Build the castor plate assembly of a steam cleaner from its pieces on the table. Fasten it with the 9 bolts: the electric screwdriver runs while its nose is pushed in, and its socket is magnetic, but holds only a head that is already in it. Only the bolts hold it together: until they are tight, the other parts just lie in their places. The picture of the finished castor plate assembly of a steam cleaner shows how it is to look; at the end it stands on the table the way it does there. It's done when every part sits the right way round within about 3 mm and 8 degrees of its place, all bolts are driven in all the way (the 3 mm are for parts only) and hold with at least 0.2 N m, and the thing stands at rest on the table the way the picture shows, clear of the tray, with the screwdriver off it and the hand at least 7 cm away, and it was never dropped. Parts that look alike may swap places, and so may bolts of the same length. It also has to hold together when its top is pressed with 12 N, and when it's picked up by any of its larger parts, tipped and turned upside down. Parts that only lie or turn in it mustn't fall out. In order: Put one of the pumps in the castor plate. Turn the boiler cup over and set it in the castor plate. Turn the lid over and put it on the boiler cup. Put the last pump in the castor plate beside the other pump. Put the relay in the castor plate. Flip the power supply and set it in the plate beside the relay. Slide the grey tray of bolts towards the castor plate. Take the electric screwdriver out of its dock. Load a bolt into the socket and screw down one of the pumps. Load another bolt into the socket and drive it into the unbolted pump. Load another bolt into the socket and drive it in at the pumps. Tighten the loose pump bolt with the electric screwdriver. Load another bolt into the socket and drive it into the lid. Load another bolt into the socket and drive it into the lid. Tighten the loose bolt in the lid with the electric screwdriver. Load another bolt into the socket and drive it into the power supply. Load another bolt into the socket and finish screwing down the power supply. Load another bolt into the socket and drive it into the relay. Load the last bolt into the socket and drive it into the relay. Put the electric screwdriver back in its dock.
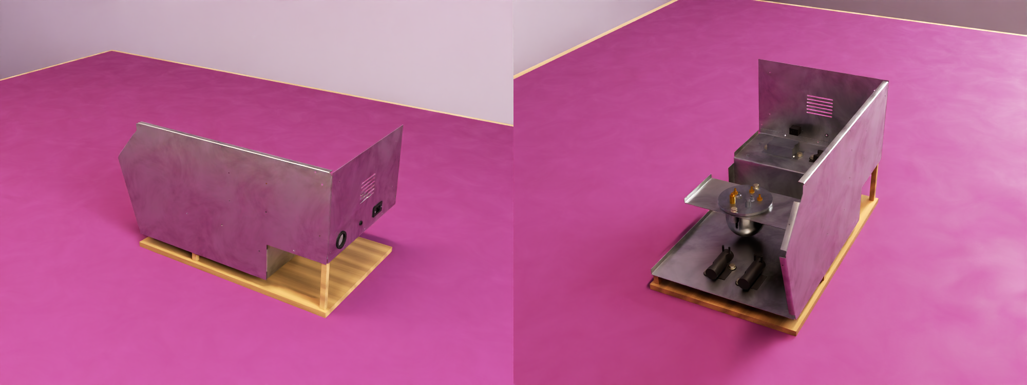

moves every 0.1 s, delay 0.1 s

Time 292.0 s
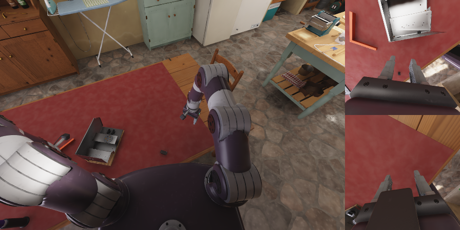C558 R532708372499600500586500449062e536588341 L373693294501600500586499448040e400573279

L480499451499509501500
L478499450499508500500
L478499448499508500500
L480499447499508501500
L483503450499508501500
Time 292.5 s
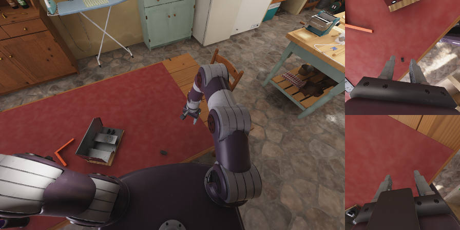C558 R532708372499600500586500449062e536588341 L362693269501600500577500436040e394574262

L484509458499507500500
L486520469499505500500
L490531479499503501500
L495542488499502501500
L500549496
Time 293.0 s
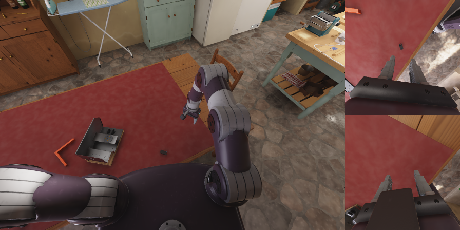C558 R532708372499600500586500449062e536588342 L355703253501600500571499429040e387586253

L502549500
L502542501
L502532500
L501522500
L501512500
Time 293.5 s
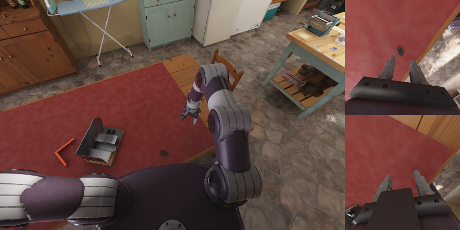C558 R532708372499600500586500449062e537588341 L355724252501600499570499429040e383604253

L500504499
L501501499
hold
hold
hold
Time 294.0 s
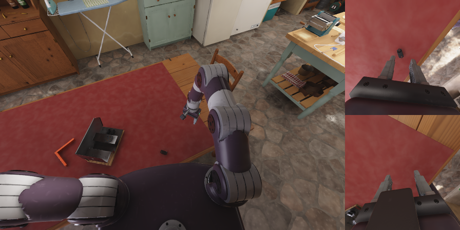C558 R532708372499600500586500449062e537588342 L355727253500600499570499429040e382605253

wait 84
L501498499500500500494
L500499500500496500500
L500500500500490500500
L501501500500481500500
L501501500500473500500
L500502500500467500500
